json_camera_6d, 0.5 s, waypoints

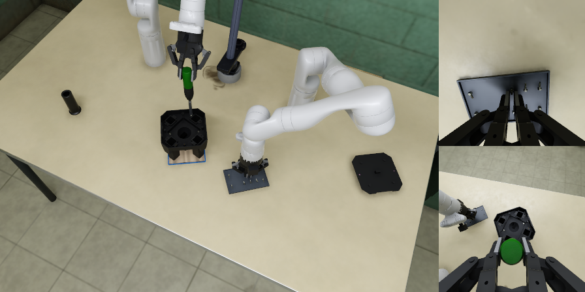R -100 -229 1180, -12 87 48, -97 -20 12, 31. L 105 94 1347, -1 52 86, 99 -9 6, 6. Camera 1987, 1 -52 -85
{"right": {"position": [-0.100, -0.229, 1.180], "rotation": [-0.203, 0.456, -0.867, -0.972, -0.201, 0.122], "gripper": 0.031}, "left": {"position": [0.105, 0.094, 1.347], "rotation": [-0.109, -0.851, 0.514, 0.994, -0.090, 0.062], "gripper": 0.006}}

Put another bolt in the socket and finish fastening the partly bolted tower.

{"right": {"position": [-0.099, -0.228, 1.182], "rotation": [-0.203, 0.454, -0.868, -0.972, -0.200, 0.122], "gripper": 0.000}, "left": {"position": [0.105, 0.095, 1.348], "rotation": [-0.110, -0.852, 0.513, 0.994, -0.092, 0.062], "gripper": 0.008}}
